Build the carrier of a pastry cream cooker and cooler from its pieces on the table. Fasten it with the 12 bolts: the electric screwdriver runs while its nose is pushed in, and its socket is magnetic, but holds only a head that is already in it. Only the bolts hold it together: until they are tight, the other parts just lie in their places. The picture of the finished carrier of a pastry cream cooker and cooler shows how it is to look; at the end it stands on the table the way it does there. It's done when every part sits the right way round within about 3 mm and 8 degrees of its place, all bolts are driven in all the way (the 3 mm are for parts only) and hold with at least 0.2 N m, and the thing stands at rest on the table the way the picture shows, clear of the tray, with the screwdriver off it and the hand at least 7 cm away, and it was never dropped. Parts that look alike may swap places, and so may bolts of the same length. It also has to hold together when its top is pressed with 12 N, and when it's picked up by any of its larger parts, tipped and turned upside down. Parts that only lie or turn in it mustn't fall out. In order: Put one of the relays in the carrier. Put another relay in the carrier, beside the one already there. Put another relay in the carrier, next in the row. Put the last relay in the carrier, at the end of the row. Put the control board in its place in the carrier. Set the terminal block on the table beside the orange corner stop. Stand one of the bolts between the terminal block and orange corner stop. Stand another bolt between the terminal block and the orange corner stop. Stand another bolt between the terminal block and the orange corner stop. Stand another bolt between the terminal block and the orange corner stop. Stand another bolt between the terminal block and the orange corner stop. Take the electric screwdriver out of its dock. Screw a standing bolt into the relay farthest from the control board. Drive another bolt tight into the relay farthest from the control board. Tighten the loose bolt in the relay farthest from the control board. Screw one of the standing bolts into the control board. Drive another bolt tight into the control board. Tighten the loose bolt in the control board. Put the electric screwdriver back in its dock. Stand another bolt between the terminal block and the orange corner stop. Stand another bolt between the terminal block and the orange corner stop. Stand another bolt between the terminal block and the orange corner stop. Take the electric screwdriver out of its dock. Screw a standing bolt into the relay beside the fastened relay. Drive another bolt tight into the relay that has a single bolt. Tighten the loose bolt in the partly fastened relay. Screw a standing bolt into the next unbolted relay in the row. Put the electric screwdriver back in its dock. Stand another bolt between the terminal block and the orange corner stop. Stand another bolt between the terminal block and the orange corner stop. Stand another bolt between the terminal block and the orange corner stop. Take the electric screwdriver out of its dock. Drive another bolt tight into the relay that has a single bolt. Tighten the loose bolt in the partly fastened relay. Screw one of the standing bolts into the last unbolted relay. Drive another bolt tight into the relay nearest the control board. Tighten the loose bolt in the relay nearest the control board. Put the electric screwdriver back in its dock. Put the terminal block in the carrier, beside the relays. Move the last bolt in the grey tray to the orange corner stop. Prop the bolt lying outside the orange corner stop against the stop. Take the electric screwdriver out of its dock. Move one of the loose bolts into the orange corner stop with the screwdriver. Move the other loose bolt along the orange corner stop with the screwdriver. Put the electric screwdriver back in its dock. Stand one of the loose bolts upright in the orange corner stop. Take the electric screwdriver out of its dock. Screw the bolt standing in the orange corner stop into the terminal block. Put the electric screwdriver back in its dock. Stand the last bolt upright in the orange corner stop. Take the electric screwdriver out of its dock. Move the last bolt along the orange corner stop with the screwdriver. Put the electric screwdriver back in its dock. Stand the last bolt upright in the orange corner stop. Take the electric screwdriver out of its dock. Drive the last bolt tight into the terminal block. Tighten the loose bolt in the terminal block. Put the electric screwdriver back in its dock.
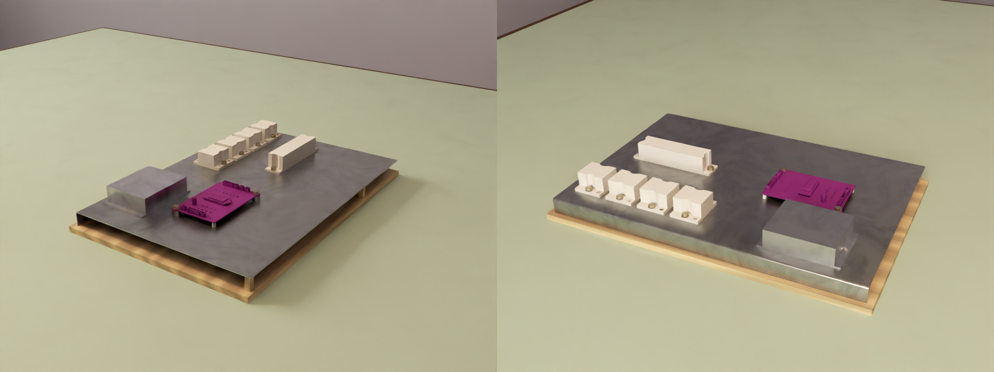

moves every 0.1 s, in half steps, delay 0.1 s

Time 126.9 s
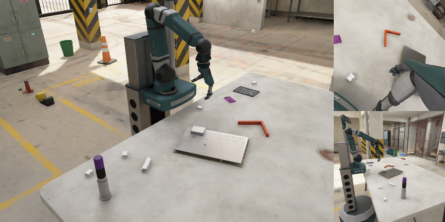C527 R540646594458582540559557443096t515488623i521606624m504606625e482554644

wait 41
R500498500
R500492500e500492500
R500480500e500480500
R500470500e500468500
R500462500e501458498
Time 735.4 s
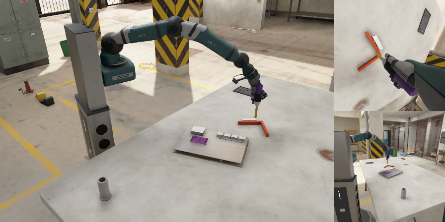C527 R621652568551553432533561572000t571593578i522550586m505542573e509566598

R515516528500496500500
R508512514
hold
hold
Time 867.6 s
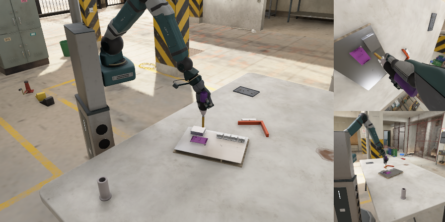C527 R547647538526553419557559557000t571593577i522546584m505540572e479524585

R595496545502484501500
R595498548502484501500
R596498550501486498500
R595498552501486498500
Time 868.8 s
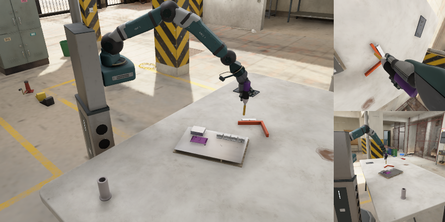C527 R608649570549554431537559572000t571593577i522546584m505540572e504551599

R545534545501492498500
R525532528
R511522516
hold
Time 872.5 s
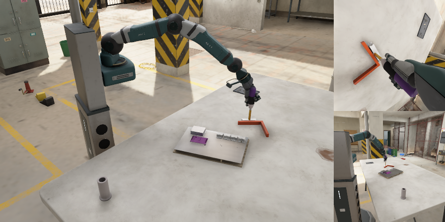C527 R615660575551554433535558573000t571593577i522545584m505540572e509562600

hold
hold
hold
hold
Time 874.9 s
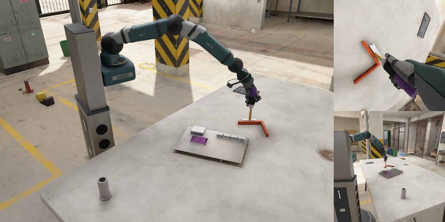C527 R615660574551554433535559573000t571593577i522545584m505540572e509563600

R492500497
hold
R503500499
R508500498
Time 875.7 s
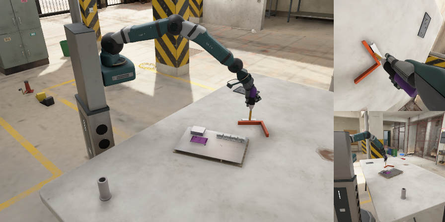C527 R615660574551554433535559573000t571593577i522545584m505540572e509563600

hold
hold
R501500498502500501500
R500500496
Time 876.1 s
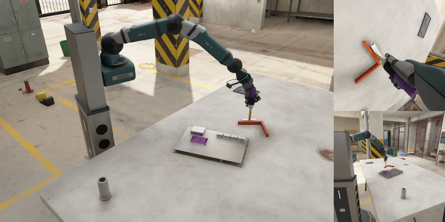C527 R615660574551554432535559573000t571593577i522545584m505540572e509562600

hold
R501498498500500500500
hold
hold
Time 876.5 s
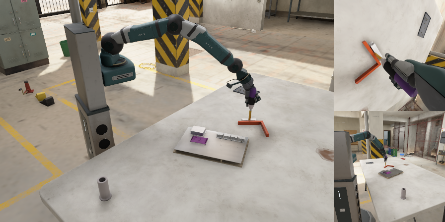C527 R615660573550554432535558573000t571593577i522545584m505540572e509563600

hold
R498500499
hold
hold
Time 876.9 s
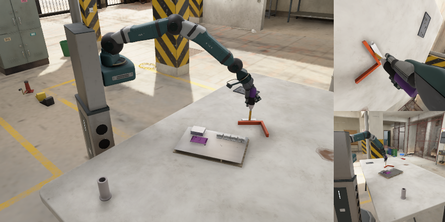C527 R615660573550554432536558573000t571593577i522545584m505540572e509563600

hold
hold
hold
hold
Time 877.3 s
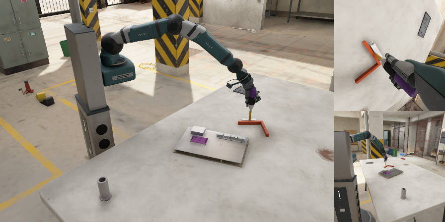C527 R615660573550554432536558573000t571593577i522545584m505540572e509563600

hold
hold
R500498500
hold
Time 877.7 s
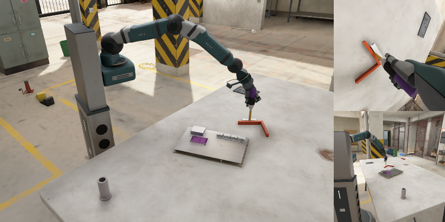C527 R615660573550554432536558573000t571593577i522545584m505540572e509563600

R500494500
R500490500
R500488500
R499488502
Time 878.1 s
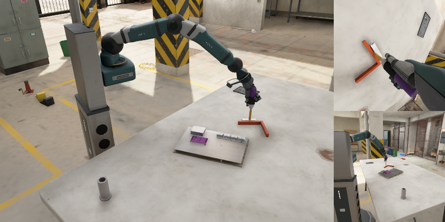C527 R615658573550554432535559573000t571593577i522545584m505540572e509562600

R498486503
R497486508
R502484515500498500500
R505484522500496500500
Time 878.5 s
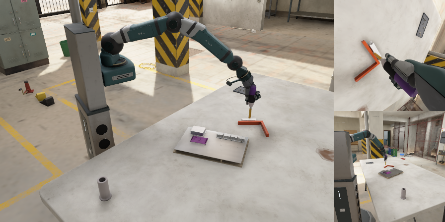C527 R615656574551554433535558573000t571593577i522545584m505540572e508560600

R503492518
R501500510
R501502503
hold
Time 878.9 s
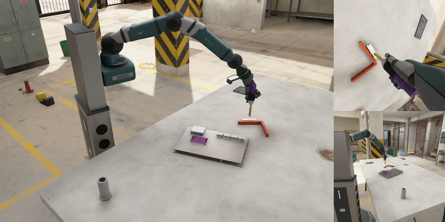C527 R615655576552553433534559574000t571593577i522545584m505540572e508559601

hold
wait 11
R499500502
R499506502
R499506502
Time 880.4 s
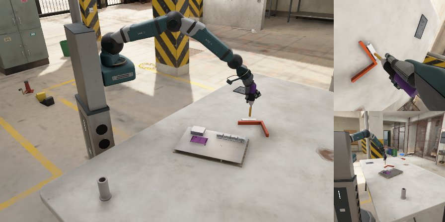C527 R615656576552553433534559573000t571593577i522545584m505540572e508560601

R499502502
hold
hold
R500498504502500501500
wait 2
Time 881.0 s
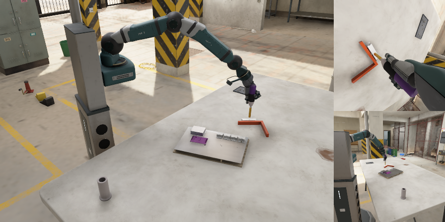C527 R615656576552554433534558574000t571593577i522545584m505540572e508560601

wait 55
R499498502
R499488502
R499478502
R499482502
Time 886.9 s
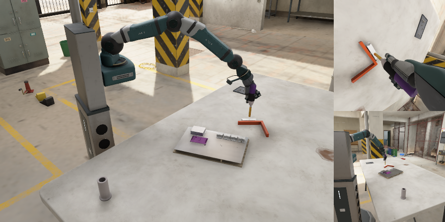C527 R615654576552554433534558574000t571593577i522545584m505540572e508559601

R500492500
R500508500
R499518502502500501500
R499514502
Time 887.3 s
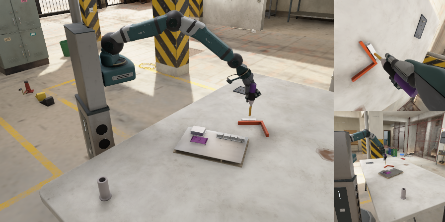C527 R615655576551554433534559573000t571593577i522545584m505540572e508559601

hold
hold
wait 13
R499500502
R498502499
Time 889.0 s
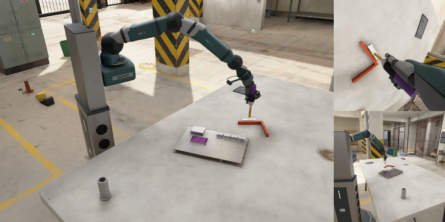C527 R615656576551554433534559573000t571593577i522545584m505540572e508560601

R498504496502502501500
R499504494
R499506497
R498506499
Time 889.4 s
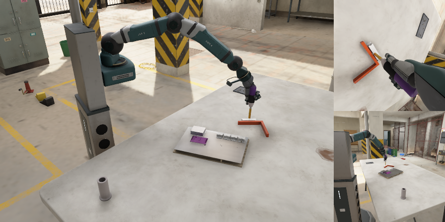C527 R615658575551554433535558573000t571593577i522545584m505540572e509561600

R498506499
R499506502
R501504503
R501502503
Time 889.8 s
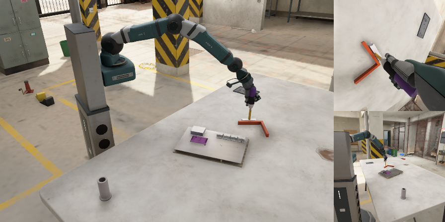C527 R615659574550554433535558573000t571593577i522545584m505540572e509562600

R499500502
R497500501
hold
hold
hold
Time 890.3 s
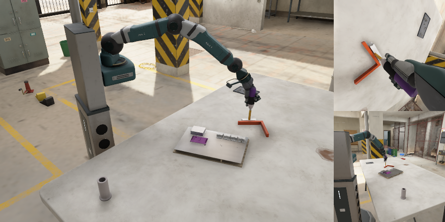C527 R615660574550554433535558573000t571593577i522545584m505540572e509562600

hold
hold
hold
R500500500
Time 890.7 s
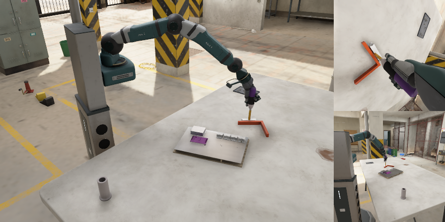C527 R615660574550554433535558573000t571593577i522545584m505540572e509562600

hold
hold
hold
hold
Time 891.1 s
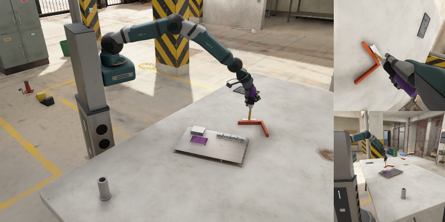C527 R615660574550554433535558573000t571593577i522545584m505540572e509563600

hold
R498500499
R497502498500500500500
R497500498
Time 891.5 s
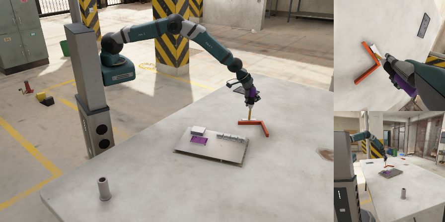C527 R614660574550554433535558573000t571593577i522545584m505540572e509562600

hold
R502500497
R507500497
R507500497
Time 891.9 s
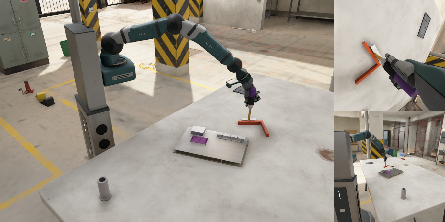C527 R615660574550554433535558573000t571593577i522545584m505540572e509562600

R504500498
R498500499
R491500499
hold
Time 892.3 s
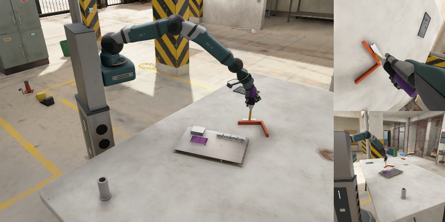C527 R614660574550554433535559573000t571593577i522545584m505540572e509563600

R497498498
R503500499
R507498500
R507498500
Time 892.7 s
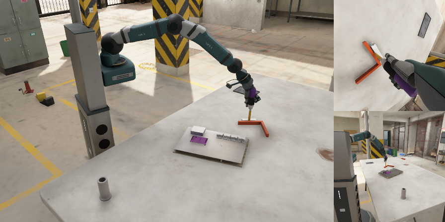C527 R615660573550554432535559573000t571593577i522545584m505540572e509563600

hold
R497498501
R490496501
R490496501
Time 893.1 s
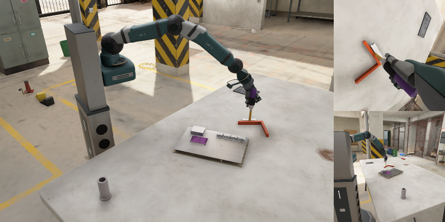C527 R614660573550554432535559573000t571593577i522545584m505540572e509563600

R496498500
R503500499
R508500498
R507498500
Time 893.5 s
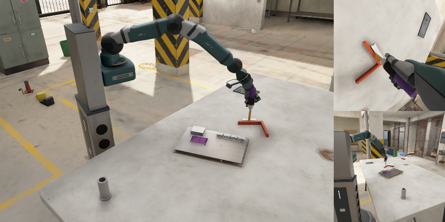C527 R615660573550554432535559573000t571593577i522545584m505540572e509562600

R504496498500500500500
R498496499
R491498499
hold
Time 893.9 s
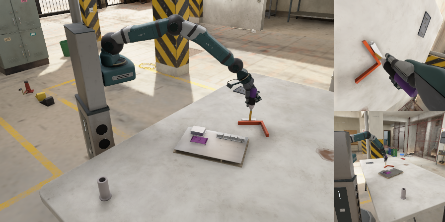C527 R615660573550554432535558573000t571593577i522545584m505540572e509563600

R499498497
R502500497
R500500496
R499498494500500500500
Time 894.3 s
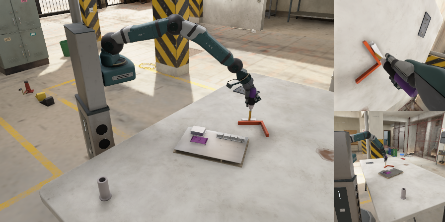C527 R615660573550554432535558573000t571593577i522545584m505540572e509563600

hold
R499498497
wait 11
R500498500
R500498504
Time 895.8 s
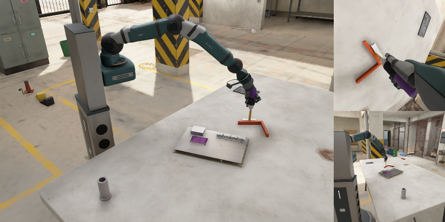C527 R615660573550554432536558573000t571593577i522545584m505540572e509563599

R500494504
R500492504
R498490503
R498490503
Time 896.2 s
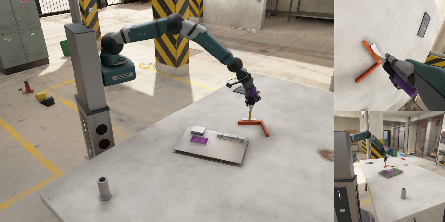C527 R615659573550554432536558573000t571593577i522545584m505540572e509562600

R499488502
R501484503
R501482510502498501500
R502484520
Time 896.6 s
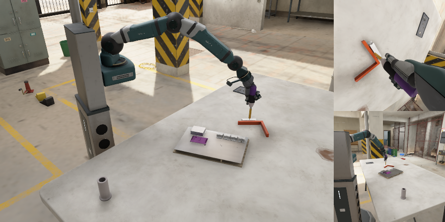C527 R615656574550554433535558573000t571593577i522545584m505540572e508560600

R503492518502498501500
R504502509
hold
hold
